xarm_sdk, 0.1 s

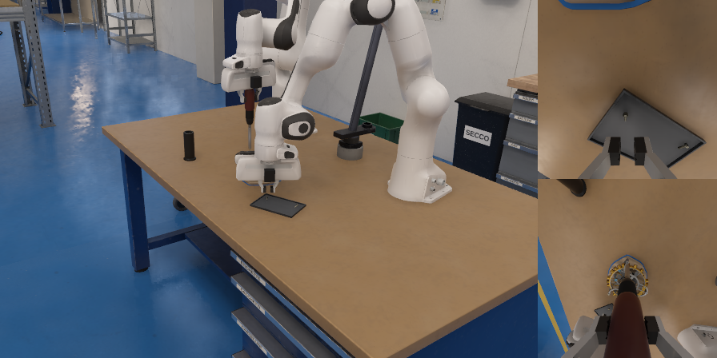R 409 -88 267, 0 0 -100, -100 0 0, 35. L 498 167 45, 0 0 -100, -87 50 0, 14. Camera 1312 1358 713, -52 -76 -40, -83 56 2
right.set_servo_cartesian([409.0, -88.3, 266.7, 179.8, 0.1, -90.2])
right.set_gripper_position(372)
left.set_servo_cartesian([497.9, 166.5, 45.3, -180.0, 0.2, -119.9])
left.set_gripper_position(146)

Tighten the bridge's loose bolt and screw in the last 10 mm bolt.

right.set_servo_cartesian([409.0, -87.6, 267.9, 179.7, 0.1, -90.1])
right.set_gripper_position(270)
left.set_servo_cartesian([498.2, 165.9, 45.2, -180.0, 0.2, -119.9])
